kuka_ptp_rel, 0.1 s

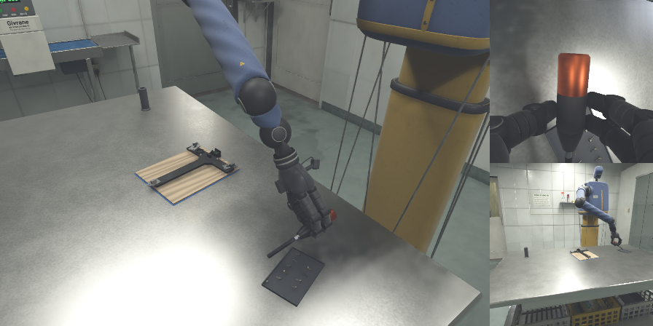R joints 70 23 -114 99 -39 -5 76, 561 107 75, -17 45 -88, 16 89 42, 29, tips 0 -27 176, 15 25 178, -15 25 178. Torso joints 942. Base. Camera 1064 523 669, -48 -69 -54, -82 57 0

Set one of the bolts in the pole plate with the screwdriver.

PTP_REL {A1 -1.03, A2 0.88, A3 1.03, A4 -1.05, A5 1.65, A6 2.98, A7 -1.06}
GRIP(14.6)
